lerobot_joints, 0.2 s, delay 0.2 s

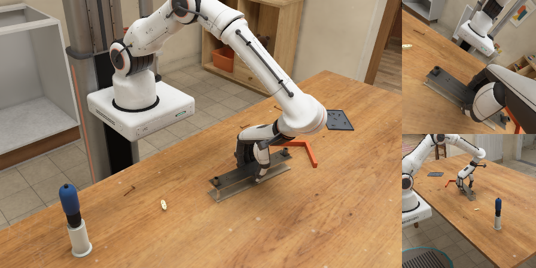R joints -5 46 78 -28 112 155, 567 58 36, 0 0 -100, -99 15 0, 24, tips 21 42 176, 29 90 178, 6 83 178, -18 92 172, -39 98 155. Torso joints 448. Base. Camera 1066 -630 717, -60 58 -55, 68 73 1
{"j1.pos": -5.2, "j2.pos": 45.8, "j3.pos": 78.4, "j4.pos": -28.2, "j5.pos": 111.8, "j6.pos": 154.9, "grip.pos": 17, "thumb_x.pos": 21.2, "thumb_y.pos": 41.6, "thumb_z.pos": 176.0, "index_x.pos": 29.3, "index_y.pos": 90.2, "index_z.pos": 178.1, "middle_x.pos": 5.8, "middle_y.pos": 83.1, "middle_z.pos": 177.6, "ring_x.pos": -17.6, "ring_y.pos": 92.3, "ring_z.pos": 172.2, "little_x.pos": -39.0, "little_y.pos": 98.1, "little_z.pos": 154.6, "t1.pos": 448.0, "forward.pos": 0.0, "left.pos": 0.0, "turn_left.pos": 0.0}

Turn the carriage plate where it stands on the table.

{"j1.pos": -5.3, "j2.pos": 46.3, "j3.pos": 77.9, "j4.pos": -28.7, "j5.pos": 112.3, "j6.pos": 154.9, "grip.pos": 6, "thumb_x.pos": 19.8, "thumb_y.pos": 53.4, "thumb_z.pos": 173.1, "index_x.pos": 29.3, "index_y.pos": 81.2, "index_z.pos": 175.1, "middle_x.pos": 5.9, "middle_y.pos": 81.9, "middle_z.pos": 176.9, "ring_x.pos": -17.5, "ring_y.pos": 91.4, "ring_z.pos": 171.9, "little_x.pos": -38.9, "little_y.pos": 97.0, "little_z.pos": 155.2, "t1.pos": 448.1, "forward.pos": 0.1, "left.pos": -0.1, "turn_left.pos": 0.0}
